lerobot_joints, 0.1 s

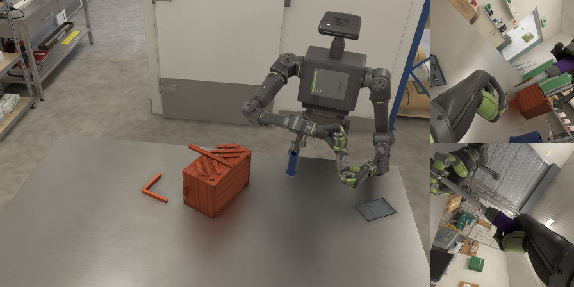R joints 63 19 -59 90 -67 28 52, 548 132 1058, 73 68 -10, -67 73 12, 0, tips 35 63 103, 20 36 70, 5 35 69, -9 32 64, -21 38 55. L joints -1 16 2 105 87 -46 28, 480 125 875, 15 -99 -1, -98 -15 9, 0, tips 18 -41 105, 19 -53 107, 7 -45 62, -10 -43 56, -22 -42 51. Torso joints 367. Base. Camera 1996 96 2090, -76 -27 -60, -34 94 1
{"right_j1.pos": 63.0, "right_j2.pos": 19.4, "right_j3.pos": -59.3, "right_j4.pos": 89.6, "right_j5.pos": -67.1, "right_j6.pos": 27.9, "right_j7.pos": 52.3, "right_grip.pos": 0, "right_thumb_x.pos": 35.5, "right_thumb_y.pos": 63.4, "right_thumb_z.pos": 102.7, "right_index_x.pos": 19.8, "right_index_y.pos": 36.4, "right_index_z.pos": 69.6, "right_middle_x.pos": 5.2, "right_middle_y.pos": 35.1, "right_middle_z.pos": 69.2, "right_ring_x.pos": -8.8, "right_ring_y.pos": 31.9, "right_ring_z.pos": 64.3, "right_little_x.pos": -20.7, "right_little_y.pos": 38.2, "right_little_z.pos": 54.5, "left_j1.pos": -0.5, "left_j2.pos": 15.8, "left_j3.pos": 2.0, "left_j4.pos": 104.8, "left_j5.pos": 86.5, "left_j6.pos": -45.6, "left_j7.pos": 27.8, "left_grip.pos": 0, "left_thumb_x.pos": 18.3, "left_thumb_y.pos": -41.3, "left_thumb_z.pos": 105.3, "left_index_x.pos": 19.0, "left_index_y.pos": -53.3, "left_index_z.pos": 107.0, "left_middle_x.pos": 6.5, "left_middle_y.pos": -44.8, "left_middle_z.pos": 62.4, "left_ring_x.pos": -10.0, "left_ring_y.pos": -43.2, "left_ring_z.pos": 55.8, "left_little_x.pos": -21.8, "left_little_y.pos": -42.0, "left_little_z.pos": 50.9, "t1.pos": 366.8, "forward.pos": 0.0, "left.pos": 0.0, "turn_left.pos": 0.0}

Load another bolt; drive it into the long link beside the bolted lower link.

{"right_j1.pos": 63.3, "right_j2.pos": 19.4, "right_j3.pos": -59.5, "right_j4.pos": 89.6, "right_j5.pos": -67.2, "right_j6.pos": 27.9, "right_j7.pos": 52.8, "right_grip.pos": 0, "right_thumb_x.pos": 34.4, "right_thumb_y.pos": 65.2, "right_thumb_z.pos": 102.3, "right_index_x.pos": 21.1, "right_index_y.pos": 44.4, "right_index_z.pos": 57.7, "right_middle_x.pos": 4.8, "right_middle_y.pos": 43.1, "right_middle_z.pos": 58.2, "right_ring_x.pos": -9.7, "right_ring_y.pos": 42.9, "right_ring_z.pos": 52.3, "right_little_x.pos": -19.7, "right_little_y.pos": 38.2, "right_little_z.pos": 55.3, "left_j1.pos": 0.1, "left_j2.pos": 16.9, "left_j3.pos": 1.8, "left_j4.pos": 105.9, "left_j5.pos": 84.6, "left_j6.pos": -46.4, "left_j7.pos": 27.4, "left_grip.pos": 0, "left_thumb_x.pos": 19.4, "left_thumb_y.pos": -51.0, "left_thumb_z.pos": 99.9, "left_index_x.pos": 21.7, "left_index_y.pos": -42.7, "left_index_z.pos": 99.7, "left_middle_x.pos": 6.5, "left_middle_y.pos": -44.8, "left_middle_z.pos": 62.4, "left_ring_x.pos": -10.1, "left_ring_y.pos": -43.5, "left_ring_z.pos": 55.7, "left_little_x.pos": -21.4, "left_little_y.pos": -42.0, "left_little_z.pos": 50.8, "t1.pos": 366.7, "forward.pos": 0.0, "left.pos": 0.0, "turn_left.pos": 0.0}
